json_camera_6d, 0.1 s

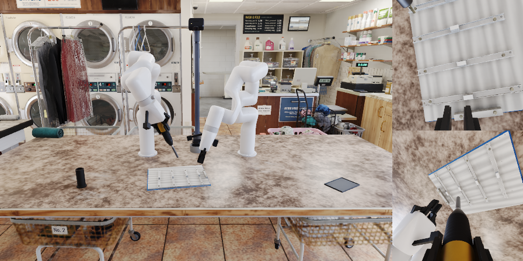R -161 -13 1271, 41 77 49, -88 19 43, 36. L 28 145 1387, -31 95 11, 3 -11 99, 14. Camera 627, 0 -96 -27
{"right": {"position": [-0.161, -0.013, 1.271], "rotation": [-0.238, 0.607, -0.758, -0.881, 0.195, 0.432], "gripper": 0.036}, "left": {"position": [0.028, 0.145, 1.387], "rotation": [-0.951, -0.308, -0.001, 0.034, -0.108, 0.994], "gripper": 0.014}}

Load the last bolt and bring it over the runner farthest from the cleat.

{"right": {"position": [-0.118, 0.000, 1.269], "rotation": [-0.098, 0.618, -0.780, -0.879, 0.313, 0.359], "gripper": 0.001}, "left": {"position": [0.056, 0.146, 1.383], "rotation": [-0.929, -0.327, -0.171, -0.129, -0.145, 0.981], "gripper": 0.015}}
